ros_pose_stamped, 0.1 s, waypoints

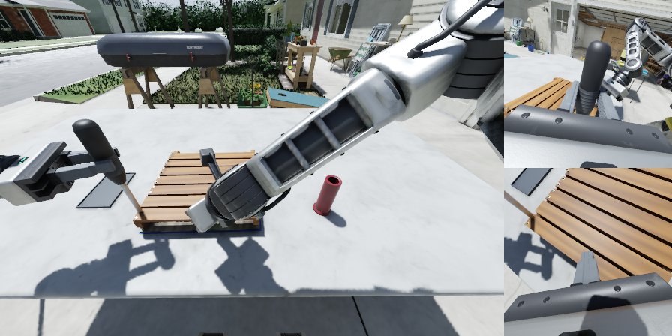R 374 107 69, 43 46 -78, 73 -69 0, 0. L 380 269 212, 35 -94 -2, -94 -35 0, 34. Base. Head 0 40. Camera 123 -1 405, 77 0 -64, 0 -100 0
right_pose: {position: {x: 0.3735, y: 0.1068, z: 0.0692}, orientation: {x: -0.865, y: -0.375, z: -0.307, w: 0.130}}
right_gripper: {position: 0.0000}
left_pose: {position: {x: 0.3797, y: 0.2687, z: 0.2116}, orientation: {x: 0.587, y: -0.407, z: 0.575, w: 0.399}}
left_gripper: {position: 0.0335}
base: {forward: 0.0000, left: 0.0000, turn_left: 0.000}
head: {pan: 0.001, tilt: 0.696}

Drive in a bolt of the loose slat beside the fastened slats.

right_pose: {position: {x: 0.3736, y: 0.1069, z: 0.0593}, orientation: {x: -0.868, y: -0.375, z: -0.300, w: 0.128}}
right_gripper: {position: 0.0003}
left_pose: {position: {x: 0.3799, y: 0.2701, z: 0.2072}, orientation: {x: 0.588, y: -0.408, z: 0.572, w: 0.400}}
left_gripper: {position: 0.0236}
base: {forward: 0.0000, left: 0.0000, turn_left: 0.001}
head: {pan: 0.003, tilt: 0.696}
